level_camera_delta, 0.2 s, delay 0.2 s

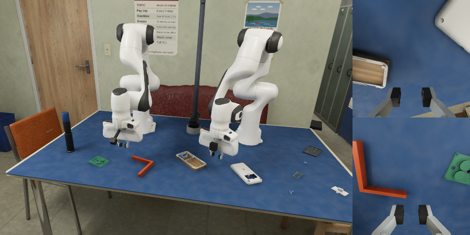R -255 562 1052, 0 100 1, -97 0 24, 21. L 214 590 1016, -1 100 -1, 78 0 -63, 30. Camera 681, 1 36 93, 100 -2 0

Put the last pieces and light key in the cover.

R500500500 L582500444501487500500
